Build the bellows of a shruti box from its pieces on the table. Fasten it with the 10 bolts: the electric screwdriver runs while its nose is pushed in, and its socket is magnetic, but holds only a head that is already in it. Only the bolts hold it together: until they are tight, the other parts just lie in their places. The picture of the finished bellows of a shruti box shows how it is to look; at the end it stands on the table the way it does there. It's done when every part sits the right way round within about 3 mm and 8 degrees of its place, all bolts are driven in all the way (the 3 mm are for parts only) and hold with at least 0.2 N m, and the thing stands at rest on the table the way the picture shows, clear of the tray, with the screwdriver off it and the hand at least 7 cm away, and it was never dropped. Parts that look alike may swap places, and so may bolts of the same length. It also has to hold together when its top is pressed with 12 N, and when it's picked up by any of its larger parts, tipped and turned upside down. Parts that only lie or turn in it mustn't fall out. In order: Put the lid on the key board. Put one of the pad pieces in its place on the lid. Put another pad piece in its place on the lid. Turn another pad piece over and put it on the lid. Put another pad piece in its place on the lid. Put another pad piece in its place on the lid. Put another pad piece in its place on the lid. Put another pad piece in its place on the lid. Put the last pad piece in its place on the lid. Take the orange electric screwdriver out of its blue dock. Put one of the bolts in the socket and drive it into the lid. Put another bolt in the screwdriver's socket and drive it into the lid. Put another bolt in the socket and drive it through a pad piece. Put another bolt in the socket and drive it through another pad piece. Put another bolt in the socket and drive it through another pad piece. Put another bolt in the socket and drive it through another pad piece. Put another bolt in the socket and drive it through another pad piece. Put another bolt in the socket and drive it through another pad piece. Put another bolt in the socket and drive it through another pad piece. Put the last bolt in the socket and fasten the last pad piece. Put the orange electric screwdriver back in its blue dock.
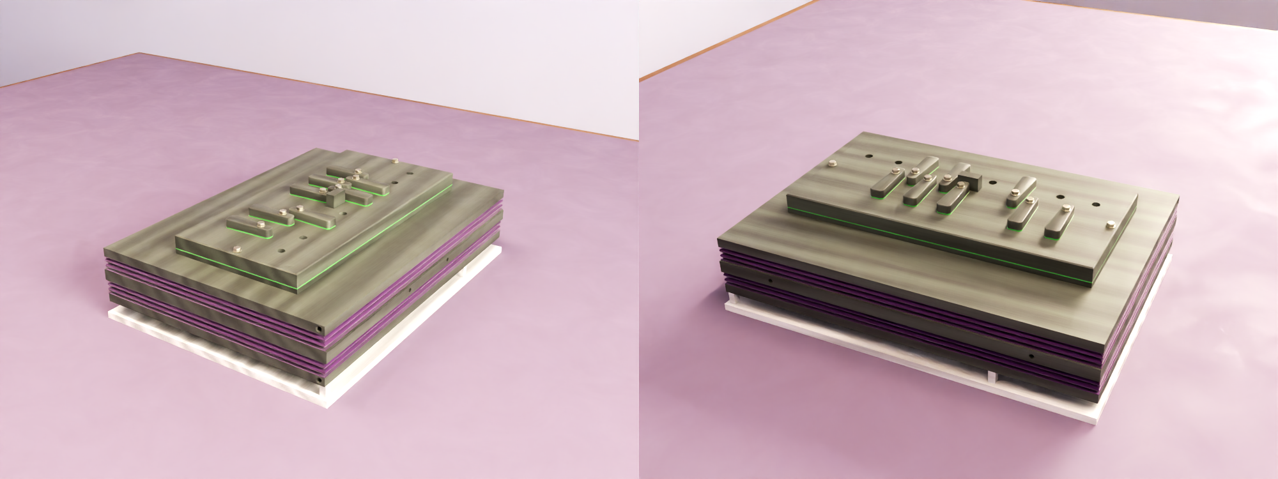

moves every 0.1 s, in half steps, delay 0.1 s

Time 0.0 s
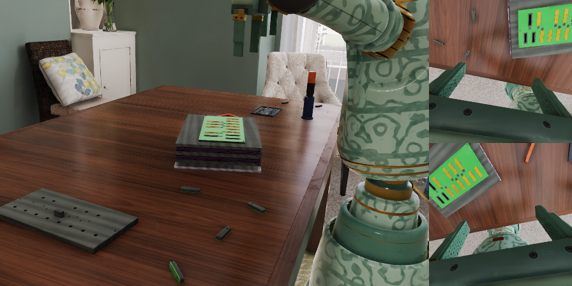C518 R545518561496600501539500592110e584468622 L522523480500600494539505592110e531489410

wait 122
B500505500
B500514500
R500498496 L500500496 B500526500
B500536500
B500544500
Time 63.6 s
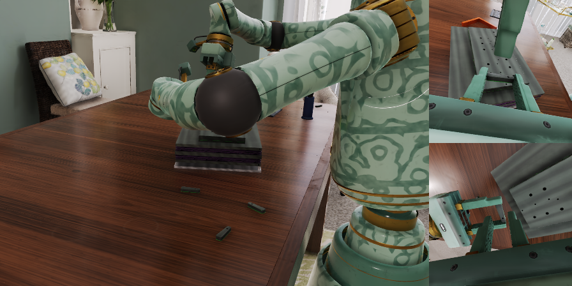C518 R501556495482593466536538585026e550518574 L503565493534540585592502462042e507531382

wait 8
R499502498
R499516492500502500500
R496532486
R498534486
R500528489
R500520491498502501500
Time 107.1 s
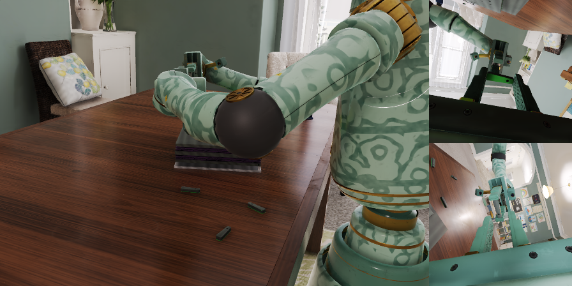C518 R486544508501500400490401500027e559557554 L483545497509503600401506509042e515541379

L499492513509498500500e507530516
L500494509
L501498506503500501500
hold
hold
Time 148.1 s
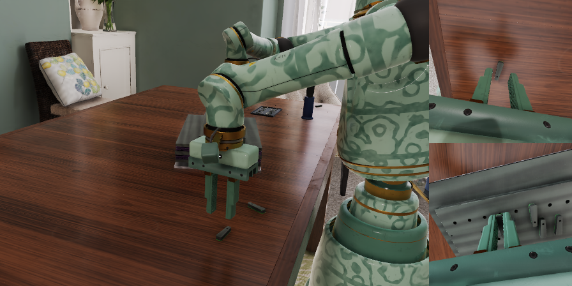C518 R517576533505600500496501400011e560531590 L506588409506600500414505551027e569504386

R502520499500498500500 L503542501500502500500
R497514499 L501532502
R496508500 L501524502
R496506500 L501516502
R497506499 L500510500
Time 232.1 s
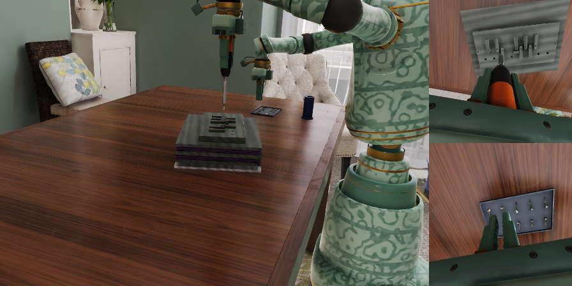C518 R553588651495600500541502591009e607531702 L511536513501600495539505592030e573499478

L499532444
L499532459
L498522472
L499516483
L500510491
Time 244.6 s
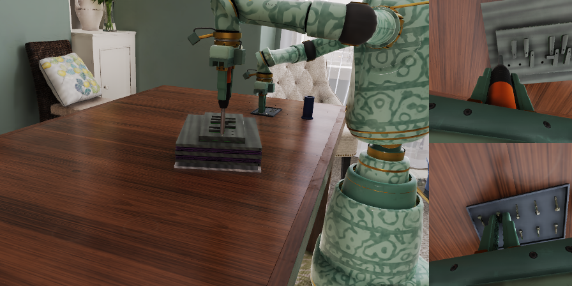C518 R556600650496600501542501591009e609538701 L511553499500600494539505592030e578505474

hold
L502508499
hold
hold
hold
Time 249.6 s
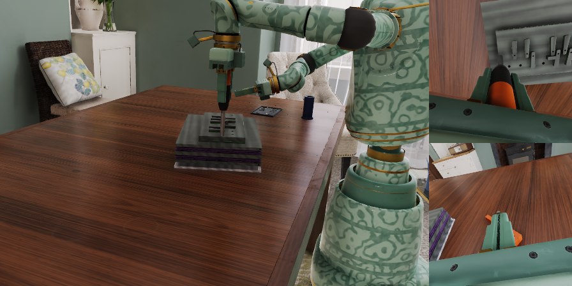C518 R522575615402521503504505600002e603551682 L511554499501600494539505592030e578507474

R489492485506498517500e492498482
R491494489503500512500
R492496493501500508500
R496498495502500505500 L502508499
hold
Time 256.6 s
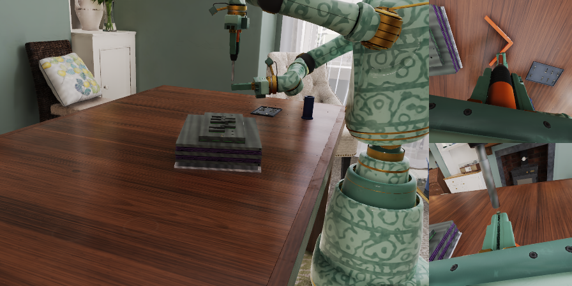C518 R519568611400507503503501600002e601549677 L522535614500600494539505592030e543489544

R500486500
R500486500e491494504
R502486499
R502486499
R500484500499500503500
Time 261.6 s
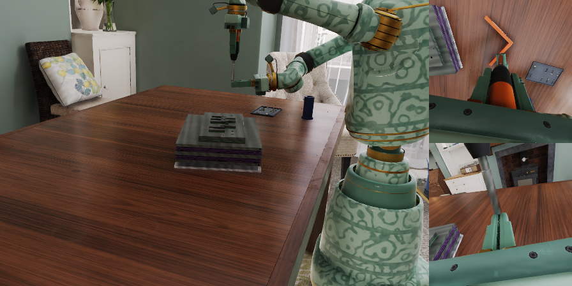C518 R518566611400506503503502600002e600549678 L522535614500600494539505592030e543489544

R502498499500500500512
hold
hold
R512500501
R530496499
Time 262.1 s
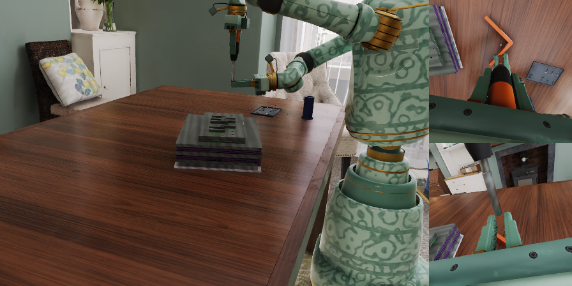C518 R519566611400507503503502600014e600549678 L522536614500600494539505592030e543489544

R551498506499500494496e517514519
R567506516494500483500
R566518534490502467500e532516541 L500494491
R555532554487506451500 L497490473
R546540563484506441500e531502550 L491488447
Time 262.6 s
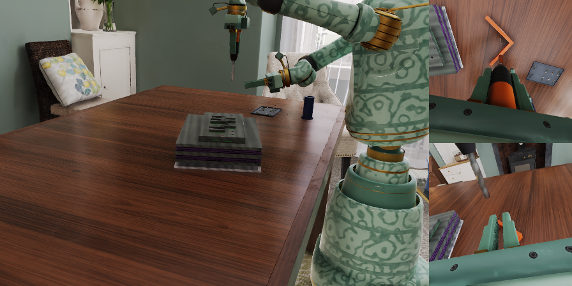C518 R533568616403523502504507600009e606553684 L522535613500600494539505592030e543489543

R546542563485508439500 L488492424
R547540564485510439500e523490542 L486494410
R549536565485510439500 L486498401
R550530567487512438500 L487500398
R550530567489514437500 L485502399
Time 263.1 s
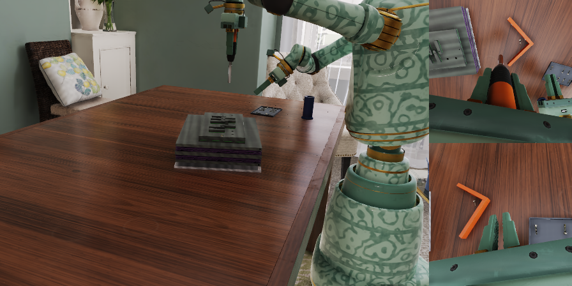C518 R546578633429570502517515597009e613552696 L518534592500600495539505592030e544490526

R549530565491514436500e503462536 L482502403
R550530563492514438500 L485506408
R548524557494514443500 L488514420
R542518549496514451500 L493524437
R533514540498512461500 L496530453
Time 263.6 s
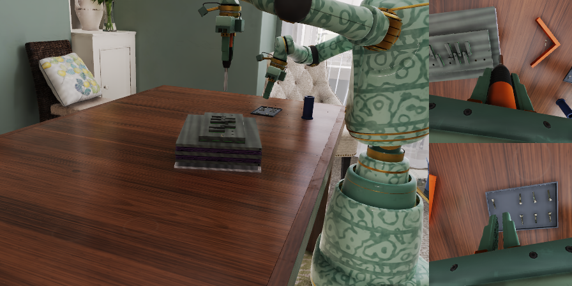C518 R561585649477597501536507593009e615542706 L514538567500600494539505592030e551495505

R526510528498508470500 L497530469
R519508518500506480500 L497524479
R513506514501504487500 L498518486
R509504509500502491500 L500512489
R504502505499502494500 L499506494
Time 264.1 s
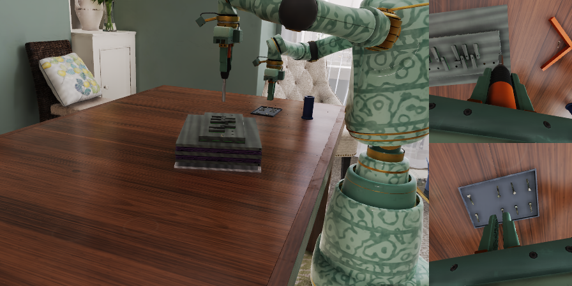C518 R565587654494600501541501591009e615539708 L513544562501600494539505592030e552499501

R503502503
R503500501499500498500
L502498499
hold
hold
hold
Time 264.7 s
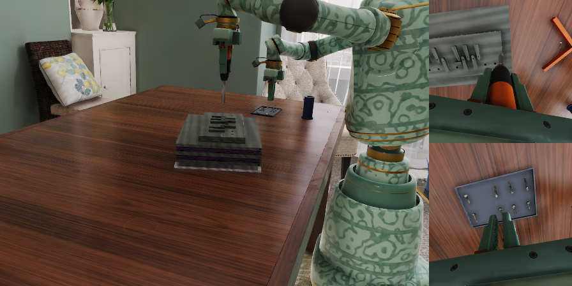C518 R565588654496600501542501591009e615539708 L513545561501600494539505592030e552500500

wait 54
B500502500
B500511500
B500523500
B500531500
B500531500
B500521500
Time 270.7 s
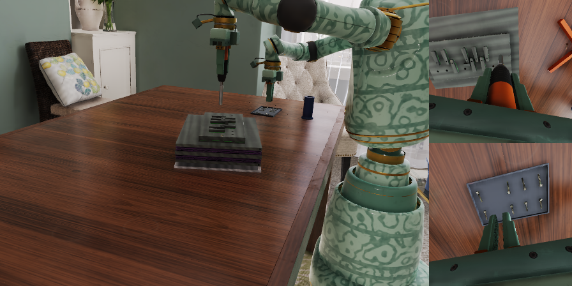C518 R562588645496600501542501591009e611539697 L509545551501600494539505592030e548500489

hold
hold
hold
hold
hold
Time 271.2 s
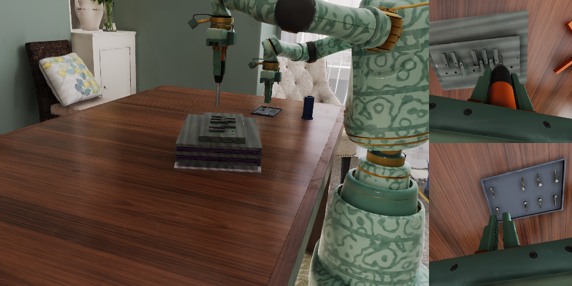C518 R561588642496600501542501591009e610539695 L508545549500600494539505592030e547500488

hold
hold
hold
hold
hold
hold
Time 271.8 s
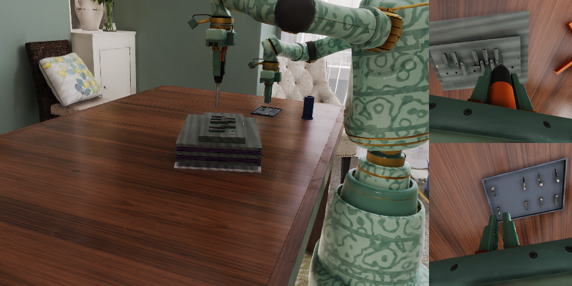C518 R561588642496600501542501591009e610539695 L508545548501600494539505592030e548500488

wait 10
R490500492500496500500 L498504501
R474500481500492500500 L495514504
R451500465500488500500 L494518505
R432500452500484500500 L495514502
R419500442500480500500 L496508502
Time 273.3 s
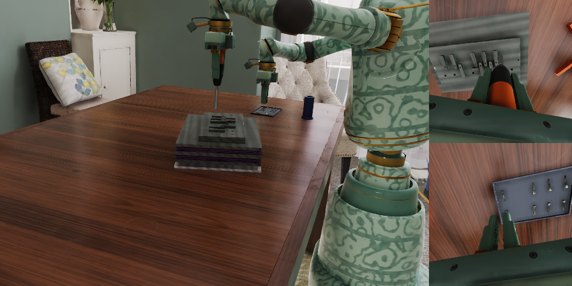C518 R553588637497600500536501593009e602539687 L507548549501600494539505592030e547501489

R414500440501478502500 L498504501
R413500438499478503500e446502401 L500502500
R413498438499478503500
R416498441499480503500
R421498448500482504500
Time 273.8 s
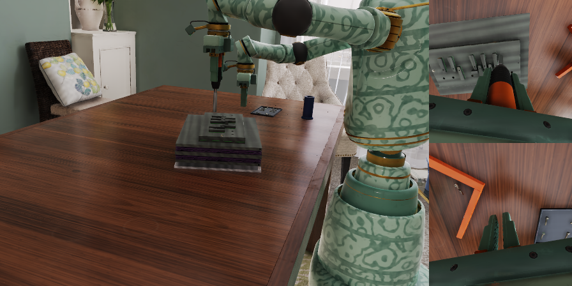C518 R533588623497600499519501598009e590538666 L506550549500600494539505592030e547502489

R440498459500484504500
R458496471501488502500
R473496479501492502500
R482498484
R488498488500496504500
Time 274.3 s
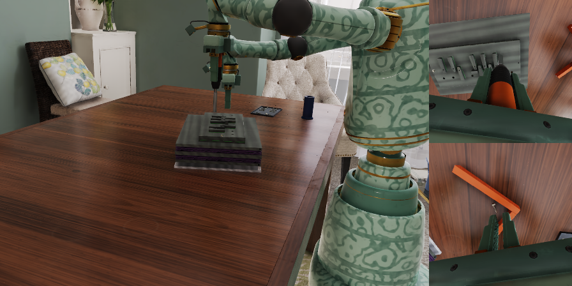C518 R519588614498600499507501600009e583531644 L506550549500600494539505592030e547502489

R492498493
R497498497
R499498498
hold
hold
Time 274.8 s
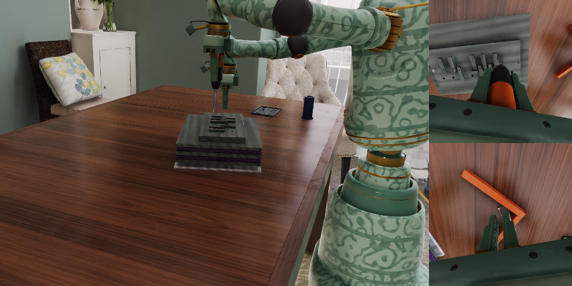C518 R517588612496600499505501600009e582529641 L506550549501600494539505592030e547502489

hold
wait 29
R504506500500498500500 L502500499
R513516499500496500500 L502504499
R517524499500494500500 L502508499
R517526499500494500500 L502508499
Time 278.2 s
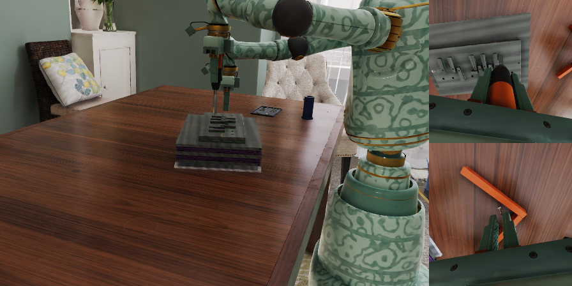C518 R519591612496600499502501600009e583532643 L506551549501600494539505592030e547502489

R514524496500494500500 L501508497
R508518499 L501506497
R503514501 L501502497
R501514502 L501500497
R503514501 L501498497
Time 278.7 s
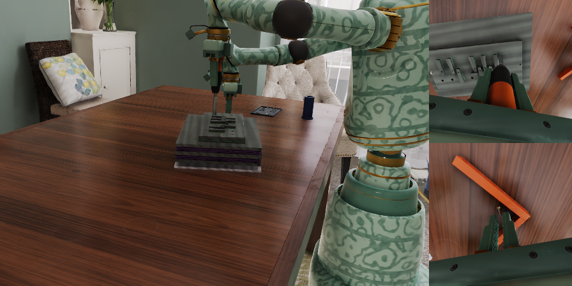C518 R520596612496600499500501600009e584535644 L506553549500600494539505592030e547503488

R500512500 L501498497
R500512500 L501496497
R500510500 L501496497
R502510499 L499496498
R502508499
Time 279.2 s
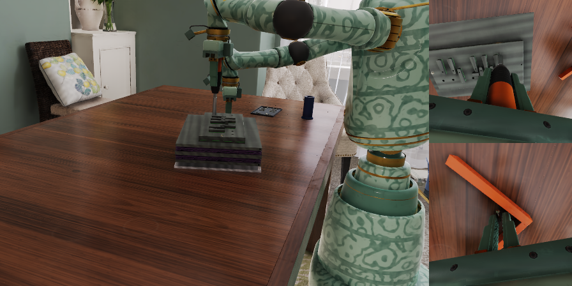C518 R520600612496600499500501600009e584536642 L506553548501600494539505592030e547503488

hold
hold
L503492503
R501500502 L504486505
L503482503
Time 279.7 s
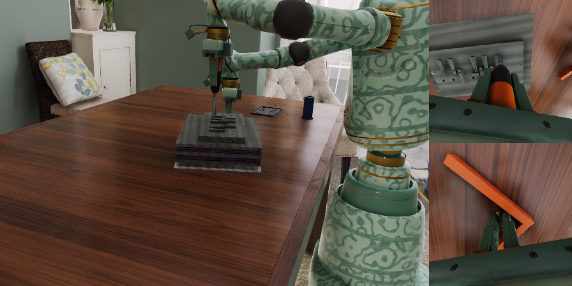C518 R520601612496600499500501600009e585536642 L506552548501600494539505592030e547503488

L503482501
L503484501
hold
hold
hold
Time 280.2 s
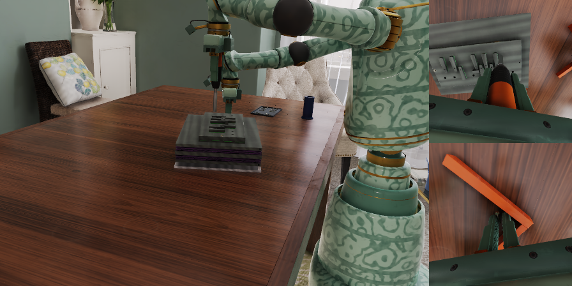C518 R520601612496600499500501600009e585536642 L506549549501600494539505592030e547502488

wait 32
R502500499
R502502499500500500491
hold
R502500499 L501496502
R501484497 L506490519
R503464497496498502500 L513482543
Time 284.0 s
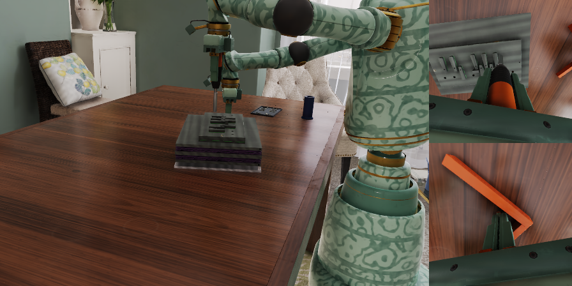C518 R520601612496600499500501600001e585536642 L506549549501600494539505592030e547502488

R501452497485488507500 L516474570
R502452499474478514500 L517470591
R503462501466470522500 L520470598
R504474500460466527500 L525468599
R504478498459464532500 L532466600
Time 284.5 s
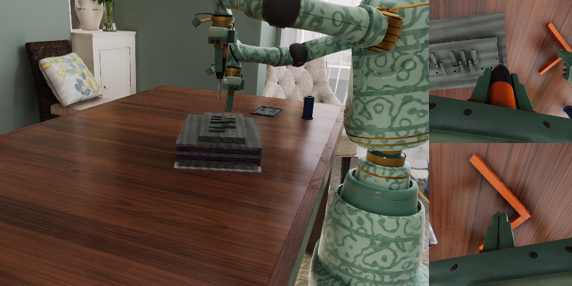C518 R521590611486597478482519596000e589542659 L511543570501600494539506592030e540495505

R503478497461464535500 L534466603
R503478497462466537500 L532468604
R504478498462468542500 L527470604
R504476498463470545500 L527478602
R503474501464474547500 L526486596
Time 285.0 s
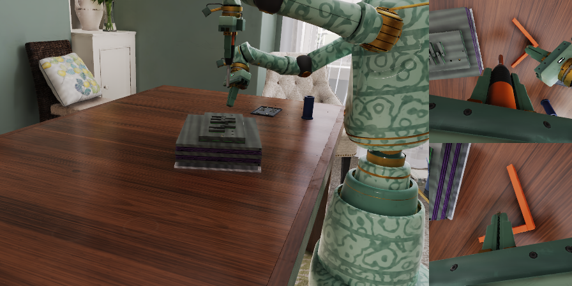C518 R521585611469574441444536575002e602555670 L518535597501600493539506592030e538488529

R503472501467476548500 L520494579
R503472503468478550500 L516498559
R503472501468480552500 L509500540
R503474503468484552500 L505500526
R506476504473488547500 L503500516
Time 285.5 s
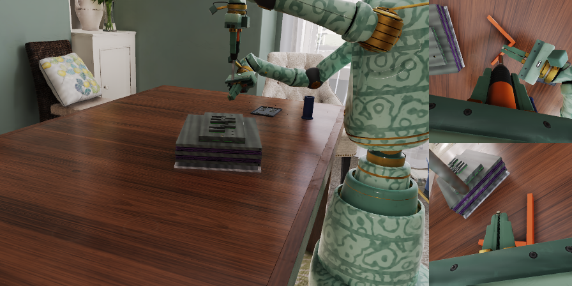C518 R521578611458537417417523551002e613567669 L522535614500600494539506592030e540487543

R506480504478494539500 L502498510
R505484502483496530500
R504488500488498521500
R502490499493498514500
R502494499495498509500
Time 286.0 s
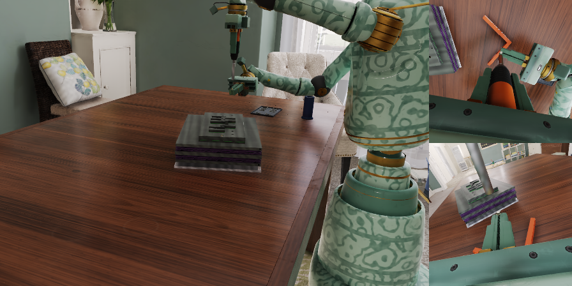C518 R521573612456510411411505545002e617572664 L523535616500600494539505592030e540487544

R502498499496498506500
R504500498498500505500
hold
hold
hold
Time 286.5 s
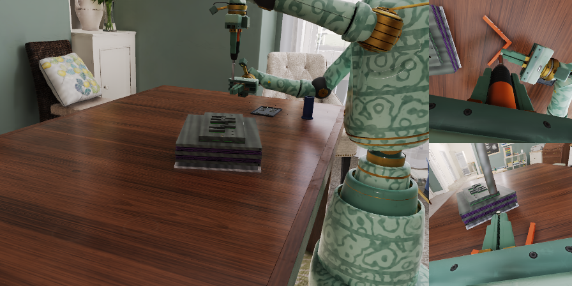C518 R522573612456506410410502544002e618572663 L523535616500600494539505592030e540487544

R500498500
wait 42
R502494499
R501484497
R501478497
R501474497
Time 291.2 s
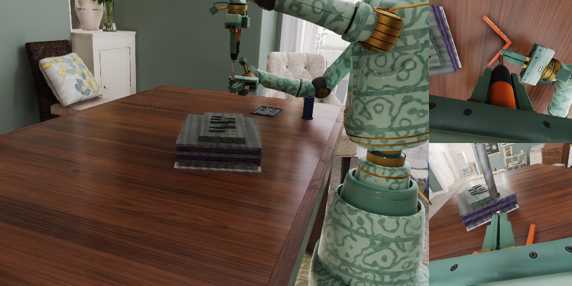C518 R521570612456506411410502544002e617572664 L523535616500600494539505592030e540487544

R502476499
R500480500
R500484500
R502484499
R502484499
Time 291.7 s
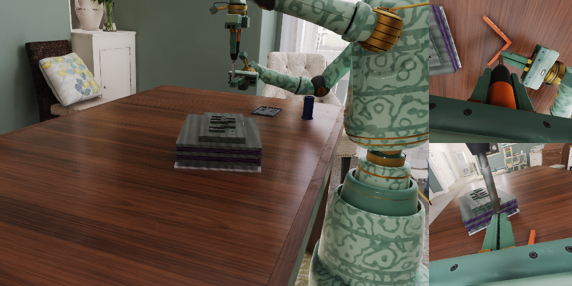C518 R521566612456507411410502544002e617571665 L523535616500600494539505592030e540487544

R502484499498500501500
R502482499
R502482499
R500484500
R500486500
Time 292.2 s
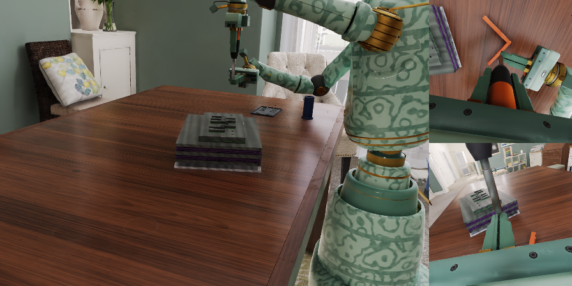C518 R521564612456507411410502544002e617570666 L523534616500600494539505592030e540486544

R502492499
R504500498
R504504498
R502506499
hold
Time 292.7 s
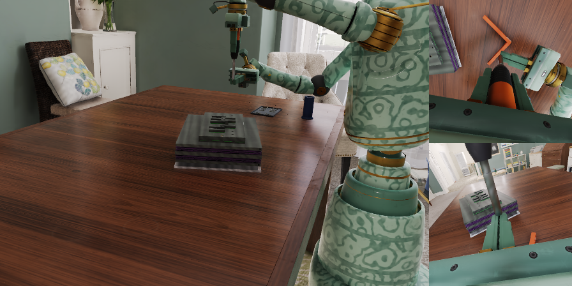C518 R521564612456506411410502545001e617571666 L523534616501600494539505592030e540487544

hold
hold
hold
hold
hold
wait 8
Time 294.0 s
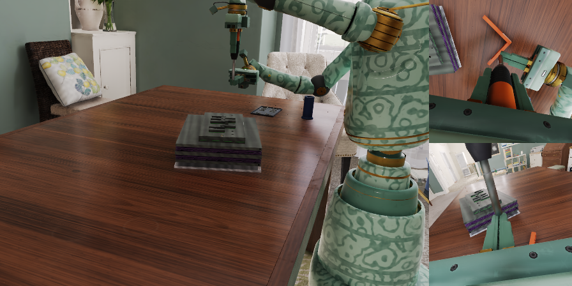C518 R521564612456506411410502544000e617571666 L523535616501600494539505592030e540487544

hold
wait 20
R502500499500500500515
R502500499500500500512
hold
hold
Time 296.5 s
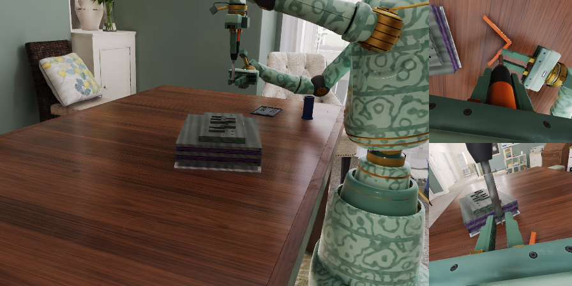C518 R521564611456506411410502544014e617571665 L523535616500600494539505592030e540487544

R502498504
R508498518
R519498537501500497496
R535502552505502487500
R544508559509504472500 L501496497
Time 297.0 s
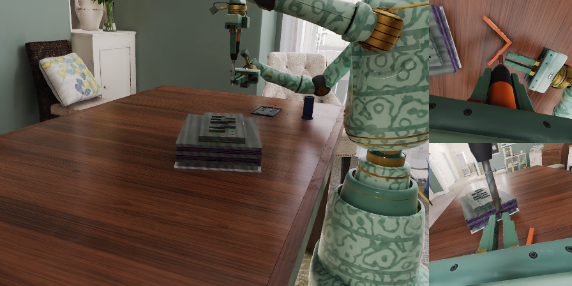C518 R524564617456507411411504545009e618571668 L523535616500600494539505592030e540487544

R545518550515506456500 L498494481
R542526538518510443500 L494490459
R541528532521516440500 L488490431
R543526531522518442500 L486492412e491506418
R541524532523522444500 L487496403
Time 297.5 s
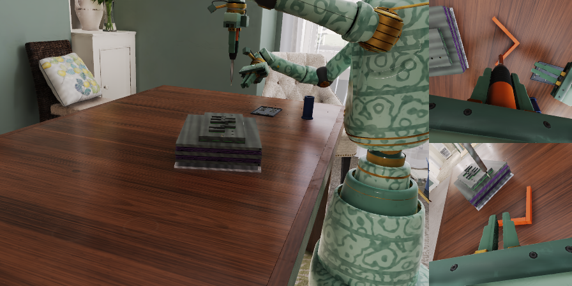C518 R537571629458543420427536558009e626562689 L520534603500600494539505592030e538487531

R540526535523526444500 L486500401
R540528535524530445500 L483502400
R542528536525532449500 L481504399
R543528537526534451500 L481506401
R542526538527536453500 L485512408
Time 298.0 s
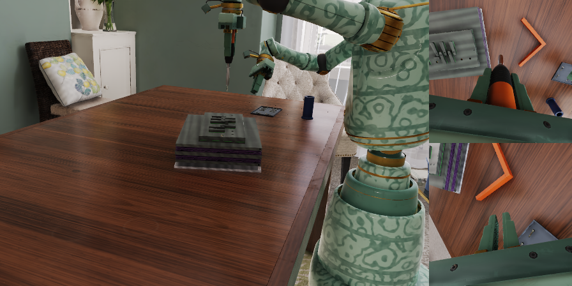C518 R548578639468576444468547582009e626549700 L515535577500600495539505592030e540490508

R542524538530540456500e484462518 L488522424
R543524537532542459500 L489530441
R543522537532542464500 L493530459
R542520536533544467500 L497526473
R541518532531540473500 L501520482
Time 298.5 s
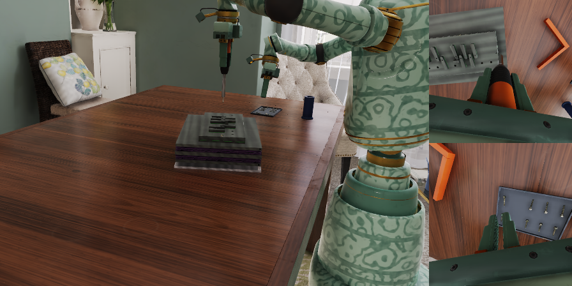C518 R558584647482595474511528595009e623541704 L513541564501600494539505592030e543495498

R534516526527534477500 L501514488
R525510522521526484500 L501508493
R518506516517518488500 L502504495
R513504509510512493500 L500502496
R510502507507508497500
